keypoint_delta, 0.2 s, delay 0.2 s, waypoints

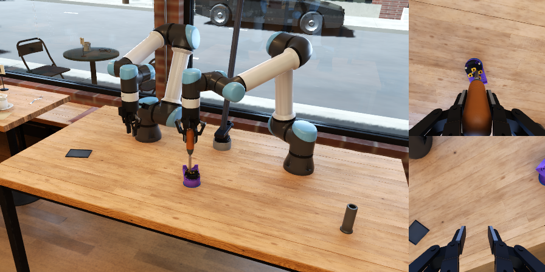R -306 704 1509, 0 100 0, 69 0 -72, 40. L -33 680 1400, 1 100 1, -98 1 18, 35. Camera 1664, 2 43 90, 100 -4 0

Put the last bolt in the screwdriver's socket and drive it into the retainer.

R499500500503500500502499500 L503505500504500498485502502
